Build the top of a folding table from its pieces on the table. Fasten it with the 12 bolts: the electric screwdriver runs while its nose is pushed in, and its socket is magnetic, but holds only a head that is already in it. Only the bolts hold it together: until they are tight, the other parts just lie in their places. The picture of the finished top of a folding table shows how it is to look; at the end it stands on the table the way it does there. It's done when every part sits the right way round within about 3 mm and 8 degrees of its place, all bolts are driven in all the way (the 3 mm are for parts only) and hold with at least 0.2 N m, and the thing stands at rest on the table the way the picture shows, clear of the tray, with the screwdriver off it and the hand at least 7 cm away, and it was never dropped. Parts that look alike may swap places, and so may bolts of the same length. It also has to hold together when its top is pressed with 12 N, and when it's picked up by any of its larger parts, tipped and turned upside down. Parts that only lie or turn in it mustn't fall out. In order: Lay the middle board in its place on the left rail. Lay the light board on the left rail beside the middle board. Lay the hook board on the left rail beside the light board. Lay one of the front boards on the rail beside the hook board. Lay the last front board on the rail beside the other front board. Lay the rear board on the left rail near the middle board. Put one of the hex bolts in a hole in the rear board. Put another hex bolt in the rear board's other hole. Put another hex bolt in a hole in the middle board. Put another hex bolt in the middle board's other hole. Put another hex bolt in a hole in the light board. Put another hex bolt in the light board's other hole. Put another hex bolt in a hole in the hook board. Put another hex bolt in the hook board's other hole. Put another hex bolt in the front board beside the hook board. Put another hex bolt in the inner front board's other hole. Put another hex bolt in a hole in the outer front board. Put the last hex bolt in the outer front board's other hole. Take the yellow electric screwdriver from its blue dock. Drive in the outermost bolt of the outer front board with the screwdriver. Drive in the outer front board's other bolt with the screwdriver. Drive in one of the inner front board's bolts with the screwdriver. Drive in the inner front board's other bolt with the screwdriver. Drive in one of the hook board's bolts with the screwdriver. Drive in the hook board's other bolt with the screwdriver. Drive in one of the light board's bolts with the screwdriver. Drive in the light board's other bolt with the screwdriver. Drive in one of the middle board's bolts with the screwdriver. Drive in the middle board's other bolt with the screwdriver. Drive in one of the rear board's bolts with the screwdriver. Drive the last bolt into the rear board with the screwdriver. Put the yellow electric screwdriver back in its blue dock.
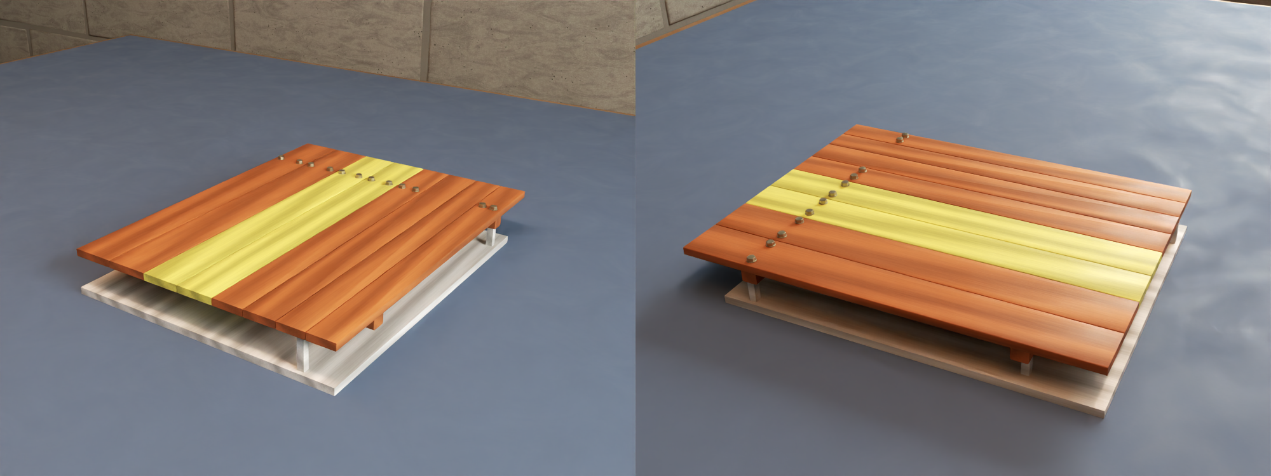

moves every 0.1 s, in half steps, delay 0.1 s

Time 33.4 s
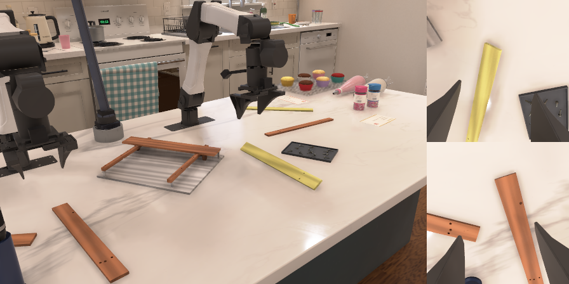C522 R406587423499600503579499561075 L525587512498600502580500560075

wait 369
R499500498500502500476 L500498500499500498500
R495500491500508500500 L500494506493500498500
R490502482498516501500 L496488514485502495500
R481506472498532501500 L491484523477504488500
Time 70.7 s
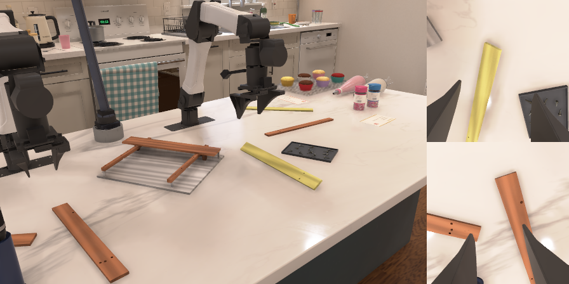C522 R405587422499600503581499558051 L525587512499600499580501560075

R473508463498546501500 L488484532470506484500
R462512453500558503500 L481490540466508482500
R457514447500564503500 L479498540469508482500
R450516445498568501500 L481504533477506486500
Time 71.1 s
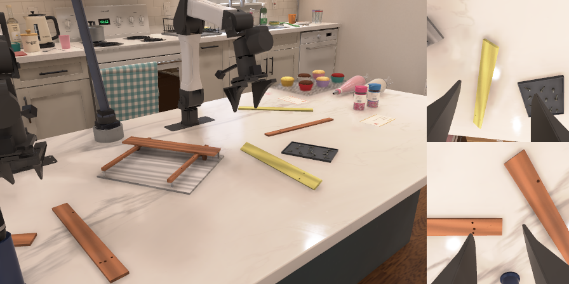C522 R400588415498600503596501529051 L522585518510597478583504556075

R447514448498568501500 L487506522485504492500
R443514449500568503500
R439518447500568503500 L495502507
R436518450500568503500
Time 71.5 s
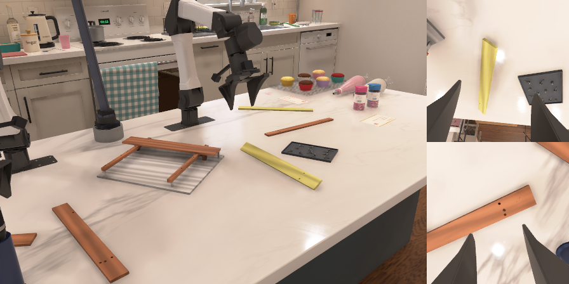C522 R389591405498600503598502482051 L520585522515594469584504554075

R430518449501570502500
R429516451498570501500
R427516452500568503500
R422516456500568503500
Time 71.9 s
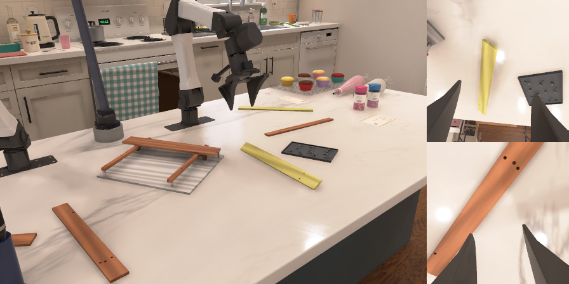C522 R376594395499600504580503439051 L520586522515594469584504554075

R415520457501568502500
R410520466501568502500
R406520467501570502500
R404518472501570502500
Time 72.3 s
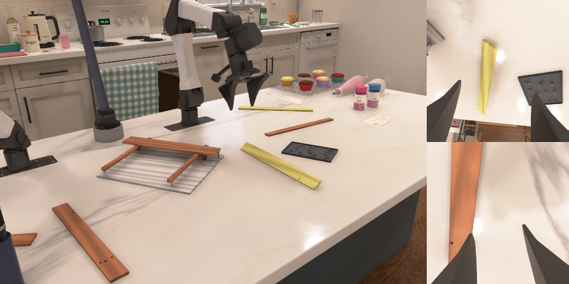C522 R359598388500600504543504410051 L520586522515594469584504554075

R401518474501568502500
R400520478501568502500
R396520481501568502500
R392520485501570502500
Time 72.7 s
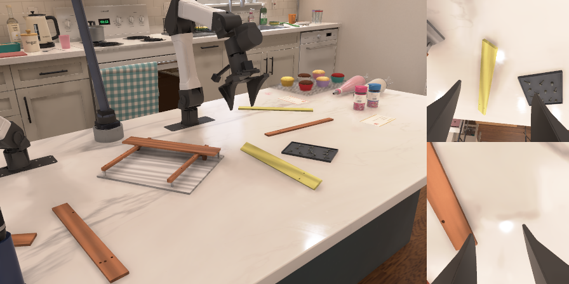C522 R340601383500600505498505400051 L520586522515594469584504554075

R392520490501568502500
R392520500501568502500
R393520508503568500500
R393520513503566500500
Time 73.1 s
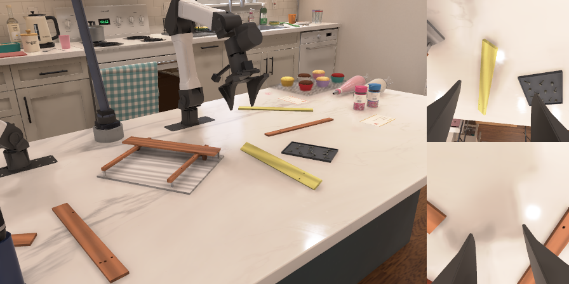C522 R316605382501600505447505415051 L520586522515594469584504554075

R392522516501562502500
R405520521501556502500
R419516522503548500500
R443512517503534500500
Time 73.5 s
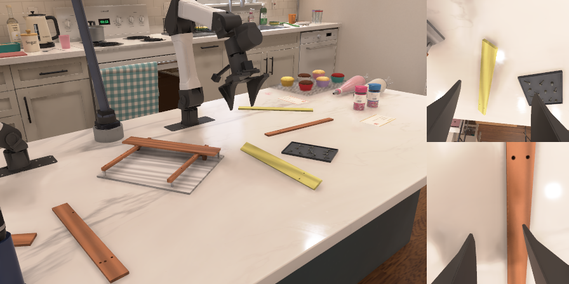C522 R298608385501600505421504439051 L520586522515594469584504554075

R465510512500520500500
R481506508500512500500
hold
hold
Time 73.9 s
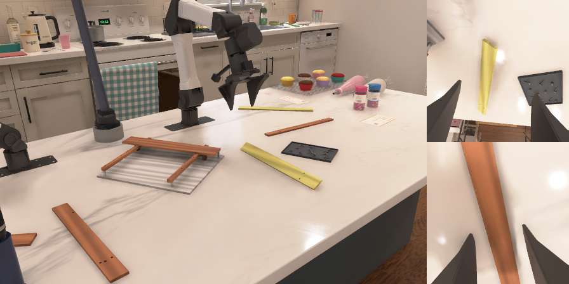C522 R292609387502600505414504450051 L520586522515594469584504554075

R498504501502500499500
hold
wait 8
R498500504500500500500
R498500507500498503500
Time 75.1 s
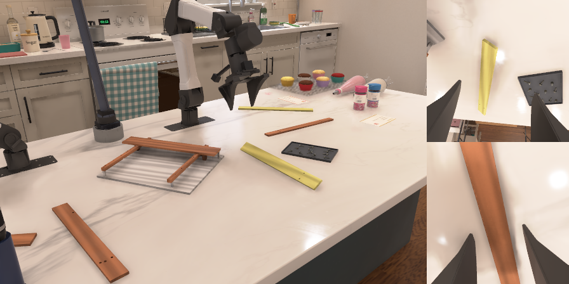C522 R292609387502600505414504450051 L520586522515594469584504554075

R498508510
R496514511
R497514508498500504500
R497514508
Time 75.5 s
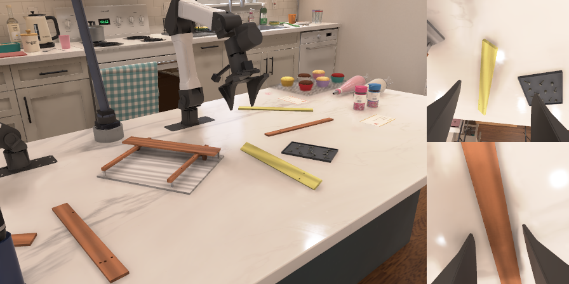C522 R292612388502600506414504449051 L520586522515594469584504554075

R498514507500500503500
R498514504
R495508504500500500500
hold
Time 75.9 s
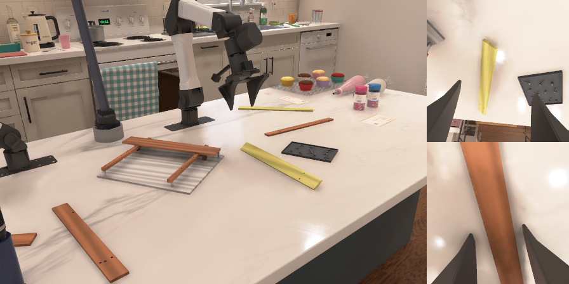C522 R292615389501600506414504449051 L520586522515594469584504554075

R497508503
R497508503501500502500
hold
hold
R498504501
R501498502500500500471
R500498503
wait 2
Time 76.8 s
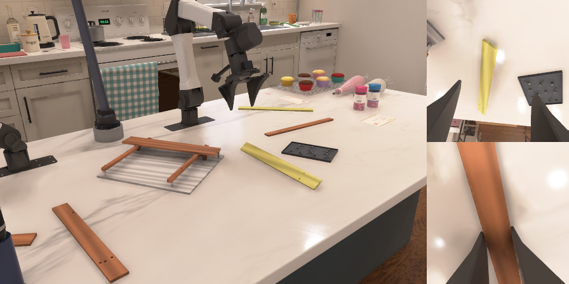C522 R293614389501600505414504448026 L520586522515594469584504554075

hold
R501498504500500500494
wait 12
R498504504
R497508505503500500500
R498508504
R498504501
R502490499498500501500
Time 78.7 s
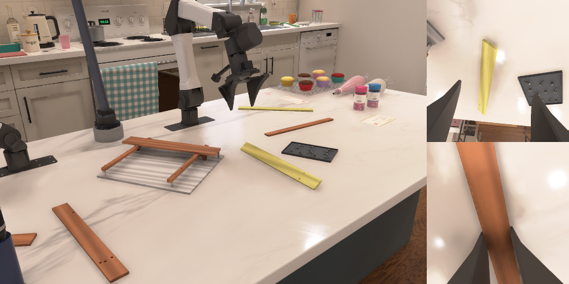C522 R292615389501600505414503449026 L520586522515594469584504554075

R500476497498500501500
R506462498497496500500
R516450491496492501500
R534444478494484502500
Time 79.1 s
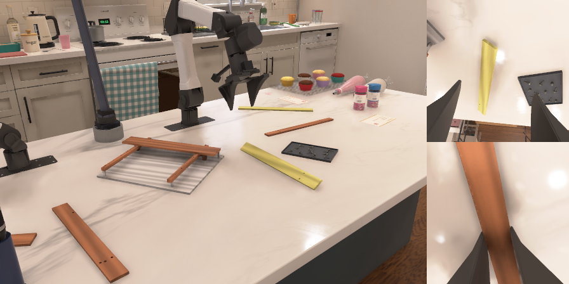C522 R294611389501600505415504447026 L520586522515594469584504554075

R554438467491476502500
R574436460487468503500
R585438458487462503500
R592442460487458503500
